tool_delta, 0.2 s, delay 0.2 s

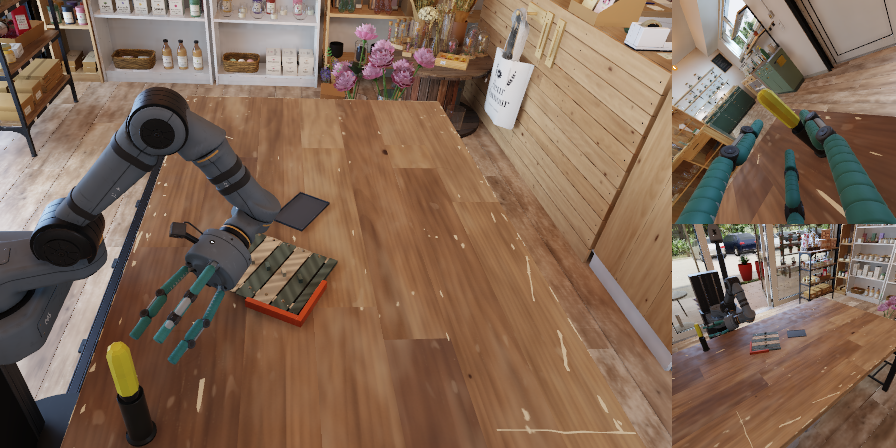R -236 638 526, -41 25 -88, -91 0 42, 66. Base. Camera 802, 4 60 80, 100 -6 0

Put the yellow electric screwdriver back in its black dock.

done
